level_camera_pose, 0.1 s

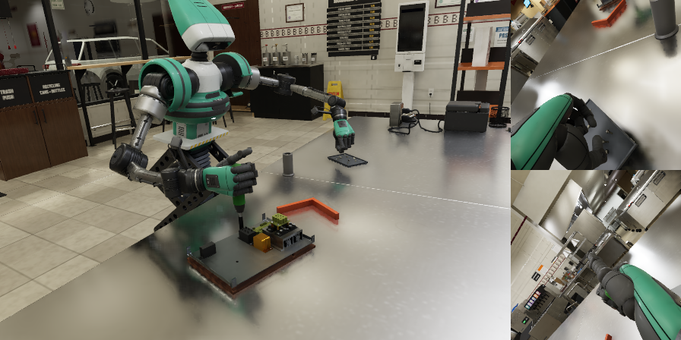R -13 286 875, 88 -5 48, 48 -8 -88, 0, tips 67 94 80, 22 46 77, 5 44 77, -11 42 75, -29 45 75. L 329 453 1481, 0 100 0, -7 0 100, 6, tips 17 -32 106, 18 -62 108, 7 -44 74, -10 -40 66, -22 -39 59. Base. Camera 484, -2 32 95, 100 6 0
R497571469588495548548492412000t500500500i500500500m500500500r500500500l500500500 L582613620500600500493500600006t500500500i500500500m500500500r500500500l500500500 B500500500

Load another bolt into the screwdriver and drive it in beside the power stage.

R497572469588495548548492412000t498501500i500500497m500501496r500500497l500500499 Lt500500501
